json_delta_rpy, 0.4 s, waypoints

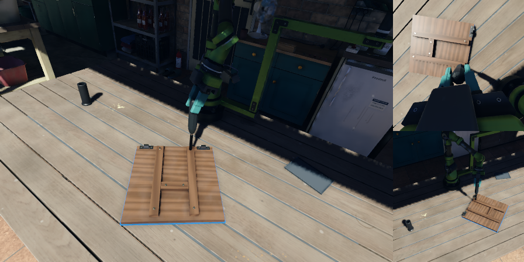R 293 108 221, 31 -20 -93, -53 -85 0, 29. Camera 792 431 593, -67 -40 -62, -57 82 8

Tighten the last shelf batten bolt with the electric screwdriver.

{"arm": {"position": {"x": 0.4, "y": -0.8, "z": -3.0}, "rotation": {"roll": 0.5, "pitch": 0.0, "yaw": -0.1}, "grip": 0.00}}
